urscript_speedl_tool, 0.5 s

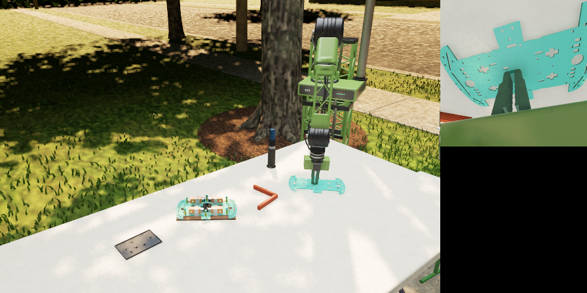R 419 871 1482, 0 100 0, 99 0 -17, 7. Base. Camera 1641, -1 41 91, 100 2 0

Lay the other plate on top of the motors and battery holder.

speedl(in_tool([-0.049, -0.137, -0.051, 0.00, 0.00, -0.07]), a=5)
rq_move(255)
set_base([0.000, 0.000, 0.000])
